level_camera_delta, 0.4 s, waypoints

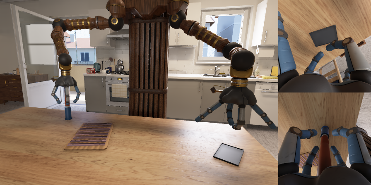R -494 280 1050, -2 100 -3, 89 3 46, 75, tips 0 -47 179, 47 0 179, 0 47 179, -47 1 179. L 408 277 636, 0 100 0, 22 0 98, 19, tips 0 19 163, 146 0 158, 0 -19 163, -146 0 158. Base. Camera 408, 0 20 98, 100 -1 0

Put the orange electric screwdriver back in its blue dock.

R500471501500500500499t500500500i500500500m500501500r500499500 L500500500500500500500t500500500i501500500m500501500r500500500 B500500500
